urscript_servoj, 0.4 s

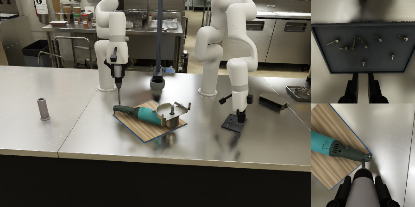R joints 10 -32 15 146 5 55 21, 381 -184 240, 18 1 -98, 0 -100 -1, 37. L joints -30 2 14 152 -33 19 -107, 436 442 52, 13 21 -97, -86 51 0, 15. Camera 1468 48 674, -88 -3 -48, -5 100 3
servoj([0.1683, -0.5639, 0.2699, 2.5538, 0.0906, 0.9627, 0.3648]) # right
rq_move(148) # right
servoj([-0.5221, 0.0334, 0.2386, 2.6503, -0.5689, 0.3252, -1.8600]) # left
rq_move(212) # left

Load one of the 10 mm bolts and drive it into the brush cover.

servoj([0.1674, -0.5763, 0.2628, 2.5144, 0.0883, 1.0159, 0.3619]) # right
rq_move(255) # right
